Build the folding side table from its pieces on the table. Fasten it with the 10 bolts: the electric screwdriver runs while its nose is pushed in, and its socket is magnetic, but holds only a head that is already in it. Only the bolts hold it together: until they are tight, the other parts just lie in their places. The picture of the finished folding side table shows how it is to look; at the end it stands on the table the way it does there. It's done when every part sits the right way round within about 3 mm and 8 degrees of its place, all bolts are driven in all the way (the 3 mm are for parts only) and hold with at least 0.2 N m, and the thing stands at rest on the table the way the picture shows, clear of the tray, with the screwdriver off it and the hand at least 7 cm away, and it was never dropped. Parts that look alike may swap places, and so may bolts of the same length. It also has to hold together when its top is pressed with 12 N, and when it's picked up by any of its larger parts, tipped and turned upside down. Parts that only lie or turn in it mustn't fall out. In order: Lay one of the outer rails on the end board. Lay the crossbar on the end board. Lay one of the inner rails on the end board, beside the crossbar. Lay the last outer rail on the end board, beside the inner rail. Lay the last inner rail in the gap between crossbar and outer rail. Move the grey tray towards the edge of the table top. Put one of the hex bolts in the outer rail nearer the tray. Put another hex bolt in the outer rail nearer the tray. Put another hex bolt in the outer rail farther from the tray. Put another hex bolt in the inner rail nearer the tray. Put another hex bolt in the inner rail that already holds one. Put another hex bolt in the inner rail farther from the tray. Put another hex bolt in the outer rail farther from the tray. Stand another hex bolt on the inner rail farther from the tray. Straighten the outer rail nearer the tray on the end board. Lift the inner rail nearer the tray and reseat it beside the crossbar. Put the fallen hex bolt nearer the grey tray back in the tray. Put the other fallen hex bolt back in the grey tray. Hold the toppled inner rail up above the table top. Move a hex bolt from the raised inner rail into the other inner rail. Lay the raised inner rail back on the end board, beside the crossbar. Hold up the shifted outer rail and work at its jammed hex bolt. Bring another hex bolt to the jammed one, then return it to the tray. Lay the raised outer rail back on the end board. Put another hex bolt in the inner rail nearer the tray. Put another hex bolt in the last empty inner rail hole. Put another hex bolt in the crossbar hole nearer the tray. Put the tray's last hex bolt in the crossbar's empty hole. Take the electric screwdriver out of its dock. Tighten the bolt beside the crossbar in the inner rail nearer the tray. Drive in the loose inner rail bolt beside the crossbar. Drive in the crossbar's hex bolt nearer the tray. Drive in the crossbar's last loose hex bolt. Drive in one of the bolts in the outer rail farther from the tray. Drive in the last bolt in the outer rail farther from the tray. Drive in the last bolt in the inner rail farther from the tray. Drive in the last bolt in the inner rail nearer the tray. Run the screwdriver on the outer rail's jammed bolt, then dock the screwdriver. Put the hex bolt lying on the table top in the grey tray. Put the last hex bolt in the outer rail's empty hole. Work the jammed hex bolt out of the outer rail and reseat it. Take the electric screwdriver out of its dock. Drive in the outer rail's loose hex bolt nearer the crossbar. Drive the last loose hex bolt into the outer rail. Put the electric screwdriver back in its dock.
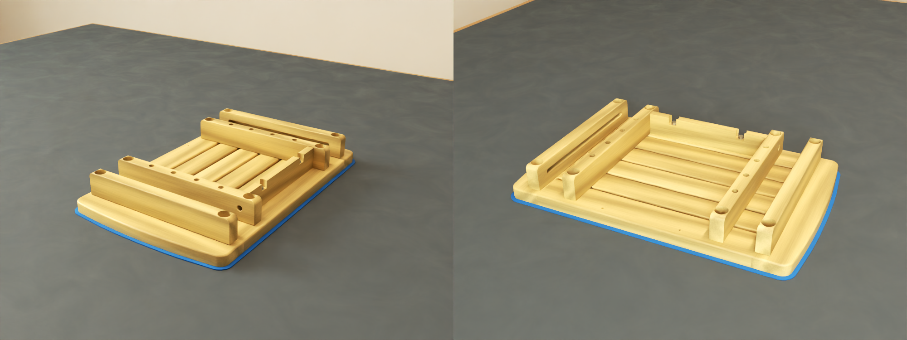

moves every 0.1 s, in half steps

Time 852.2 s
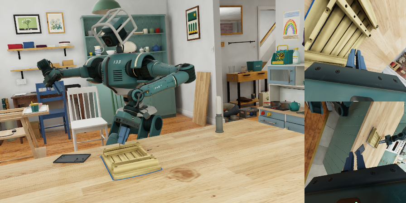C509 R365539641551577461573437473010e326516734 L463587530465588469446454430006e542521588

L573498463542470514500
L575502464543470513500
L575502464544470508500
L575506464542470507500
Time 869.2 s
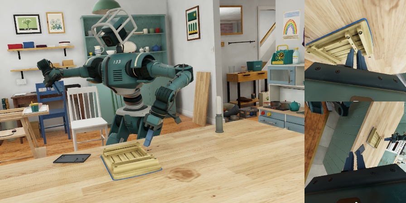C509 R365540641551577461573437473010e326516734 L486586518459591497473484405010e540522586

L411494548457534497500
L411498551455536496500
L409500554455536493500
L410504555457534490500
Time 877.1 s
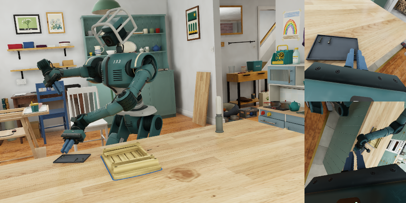C509 R365540641551577461573437473010e326516734 L385604565473550418405500531010e466550584

L497510488
L499508494
hold
L501502498
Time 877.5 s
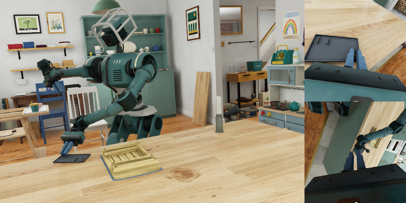C509 R365540641551577461573437473010e326516734 L385605564473550418405500531010e466550585

L503500500
hold
L502504501
L502508501
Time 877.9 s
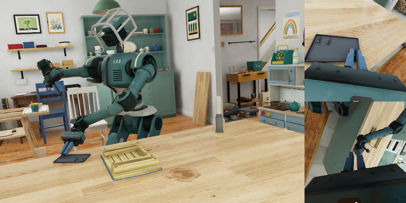C509 R365540641551577461573437473010e326516734 L386606564473550418405500531010e466551585

L499508502
L500504500
L500502500
hold
L500502500500500500490
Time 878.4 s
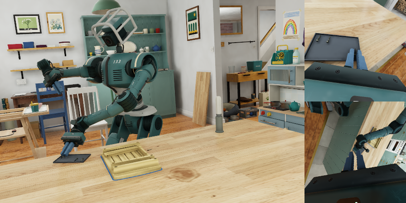C509 R365540641551577461573437473010e326516734 L385607564473550418405500532010e466551585

hold
hold
hold
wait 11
L500492500
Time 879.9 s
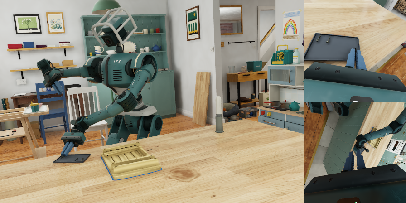C509 R365540641551577461573437473010e326516734 L385607564473550418405500532006e466551585

L501478498503500500500
L510460490506498505500
L522450481512496511500e537470468
L533454470521490521500
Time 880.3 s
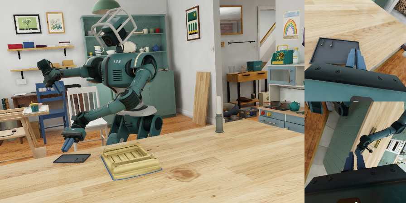C509 R365540641551577461573437473010e326516734 L388599562472553420405495530006e470547581

L543462460530486530500
L551472456535482534500
L554478456539480535500
L553482457540478533500
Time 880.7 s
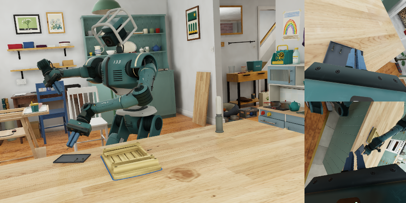C509 R365539641551577461573437473010e326516734 L398593554467564431407466513006e488543575

L554484456540476530500
L554486456541476529500
L555488454542474527500
L558490454543472525500
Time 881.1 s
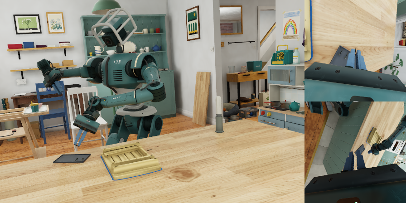C509 R365540641551577461573437473010e326516734 L410589544463576446417447483006e505539575

L559490452543472523500
L558492454543470520500e549472505
L558492456544468518500
L558492456544468515500
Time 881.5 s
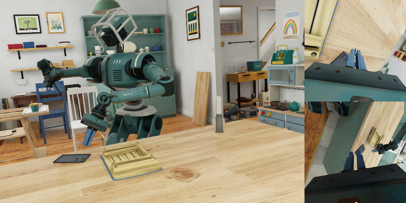C509 R365539641551577461573437473010e326516734 L423587534460584463434446448006e516534576

L559494455545468514500
L559496455544466511500
L561498456546466509500
L560502458545466507500
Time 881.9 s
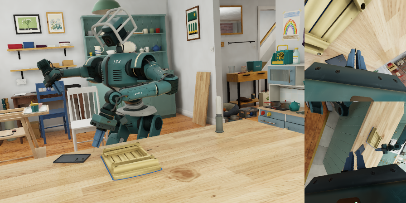C509 R365540641551577461573437473010e326516734 L436586524459589482456463418006e520532577

L560504458544466505500
L558506456542466501500
L558508454538470499500
L551514456528476499500
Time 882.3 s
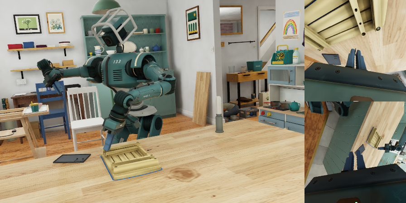C509 R365540641551577461573437473010e326516734 L449587514459591501479491403006e515533575

L546522459517484498500
L533524473510492497500
L518524486
L506516495
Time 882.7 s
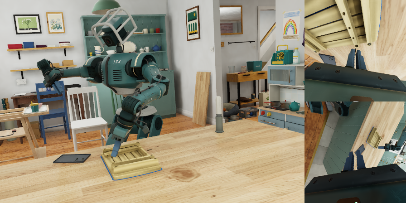C509 R365540641551577461573437473010e326516734 L456591509459591506486501401006e507533574

hold
hold
hold
hold
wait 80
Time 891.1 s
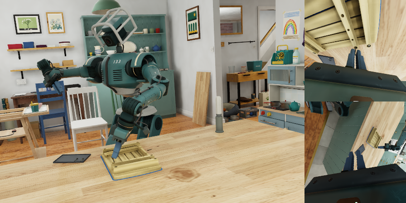C509 R365540641551577461573437473010e326516734 L457593508459591506486500401006e507534574

L500500497503500500500
L498502499507500500500
L497504500
L498508499
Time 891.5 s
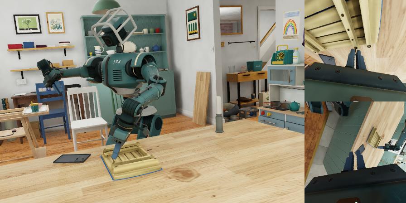C509 R365540641551577461573437473010e326516734 L456593508459591509486503401006e504534573

L500510500
L500512500
L500510500
L500510500
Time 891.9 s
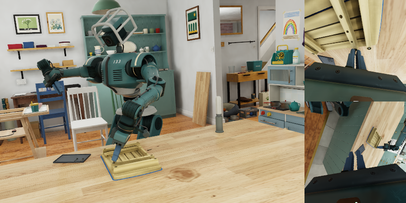C509 R365540641551577461573437473010e326516734 L456596508459591509486503401006e503534573

L500508500
L500506500
hold
L500502503
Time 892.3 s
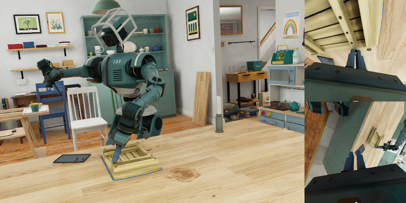C509 R365540641551577461573437473010e326516734 L456597508459591509486503401006e502535573

hold
L500502500
hold
L500500497
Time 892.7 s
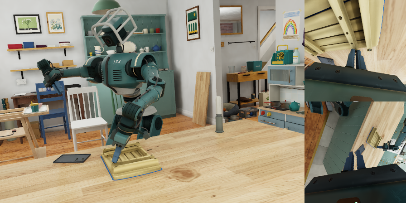C509 R365540641551577461573437473010e326516734 L456597508459591509486503401006e503535573

hold
L500502500
L500504500
L500504500
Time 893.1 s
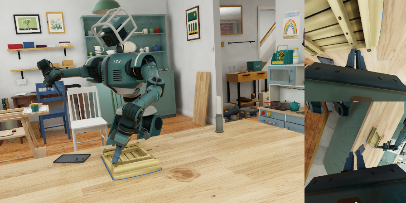C509 R365540641551577461573437473010e326516734 L456597508459591509486503401006e502535573

L500504500
hold
hold
hold
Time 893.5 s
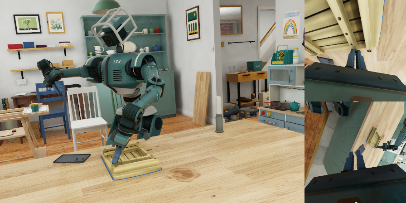C509 R365540641551577461573437473010e326516734 L456598508459591509486503401006e502535573

hold
hold
L500504500
hold
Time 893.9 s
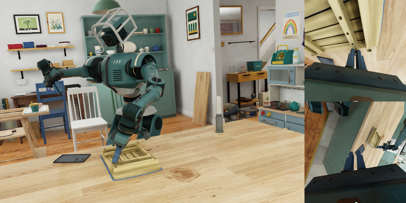C509 R365540641551577461573437473010e326516734 L456597508459591509486503401007e502535573

hold
L500504500503498500515
L500504500503498500504
L499504502500500500500
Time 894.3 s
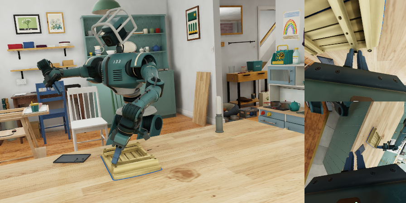C509 R365540641551577461573437473010e326516734 L456598508459591509486504401010e501535573

hold
hold
hold
hold
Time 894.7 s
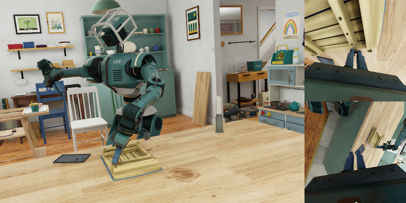C509 R365540641551577461573437473010e326516734 L456598508459591509486504401010e502535573

hold
hold
hold
hold
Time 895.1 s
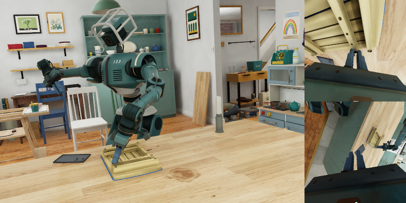C509 R365540641551577461573437473010e326516734 L456598508459591509486504401010e502535573

hold
hold
hold
hold
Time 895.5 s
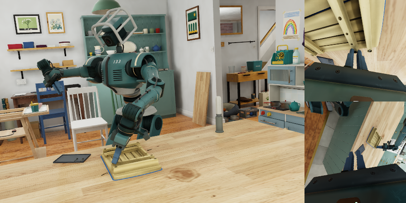C509 R365540641551577461573437473010e326516734 L456598508459591509486504401010e502535573

hold
hold
hold
hold
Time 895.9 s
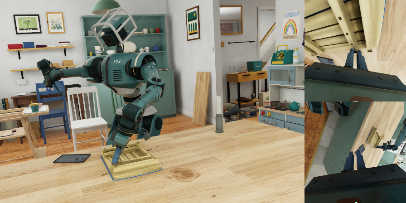C509 R365540641551577461573437473010e326516734 L456598508459591509486504401010e502535573

hold
hold
hold
hold
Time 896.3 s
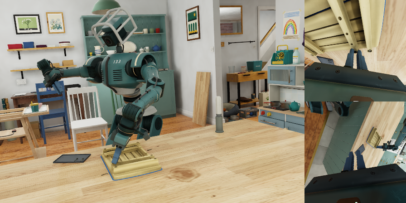C509 R365540641551577461573437473010e326516734 L456598508459591509486504401010e502535573

hold
hold
hold
hold
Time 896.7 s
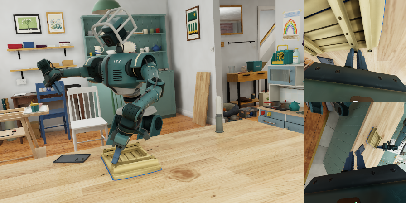C509 R365540641551577461573437473010e326516734 L456598508459591509486504401010e502535573

hold
hold
hold
hold
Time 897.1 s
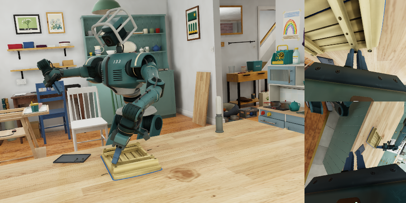C509 R365540641551577461573437473010e326516734 L456598508459591509486504401010e502535573

hold
hold
hold
hold
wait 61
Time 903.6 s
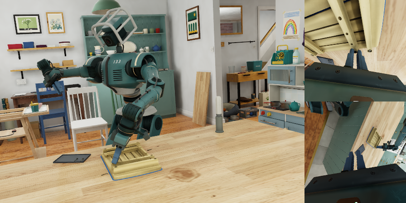C509 R365540641551577461573437473010e326516734 L456598508459591509486504401010e502535573

hold
hold
hold
hold
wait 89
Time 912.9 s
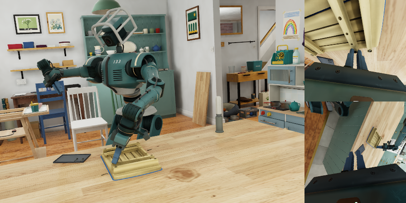C509 R365540641551577461573437473010e326516734 L456598508459591509486504401010e502535573

hold
hold
hold
hold
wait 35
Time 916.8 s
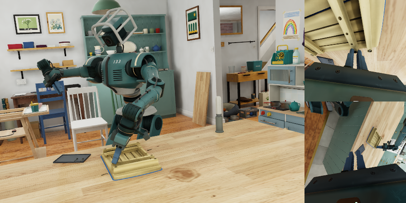C509 R365540641551577461573437473010e326516734 L456598508459591509486504401010e502535573

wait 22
L500498500
L500484500
L500464503
L496440515502500501500
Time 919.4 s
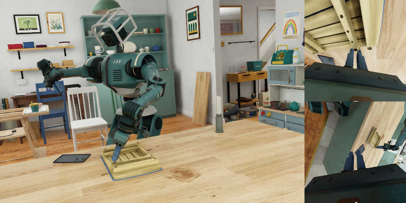C509 R365540641551577461573437473010e326516734 L456594508459591509486504401010e504534573

L491422528503502502500e552470502
L485422549506502502500
L481428568508502503500
L478434579509504504500
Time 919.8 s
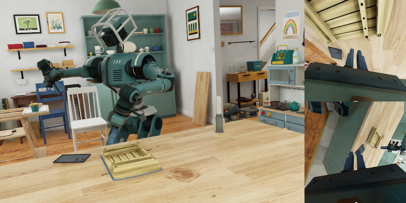C509 R365540641551577461573437473010e326516734 L453578518458590512485506401010e516529575

L477440583511504506500
L476444587511504506500
L478450589511504506500
L474450591511504506500
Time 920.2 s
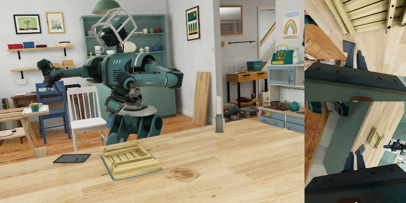C509 R365540641551577461573437473010e326516734 L449567534455588518483512402010e526526578

L471450591511504506500
L470450593511504506500e521484509
L471452591511504506500
L471454594511504506500
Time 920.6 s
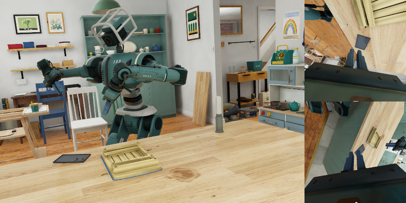C509 R365539641551577461573437473010e326516734 L442556556452584526480518404010e531523580

L472456597511506506500
L473456598510506507500
L474456593510504507500
L475458586511502506500
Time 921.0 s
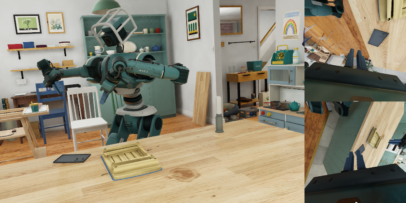C509 R365540641551577461573437473010e326516734 L436546577450580533476523406010e533522581

L478464576509504504500
L482472559508504503500
L487482540
L491490521503500502500
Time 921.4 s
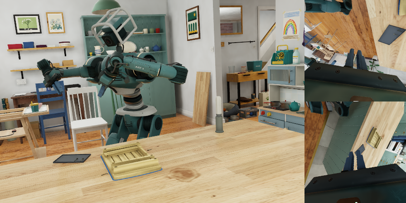C509 R365540641551577461573437473010e326516734 L432540590449577538474527408010e531522580

L497496508
hold
hold
hold
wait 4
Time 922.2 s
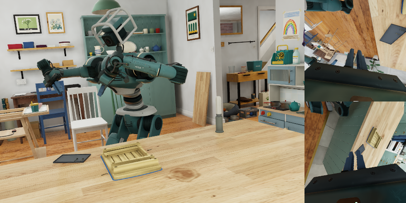C509 R365540641551577461573437473010e326516734 L432540591448576538473528408010e531522580

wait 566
B500500505
B501499514
L500500500 B502497526
B503496537
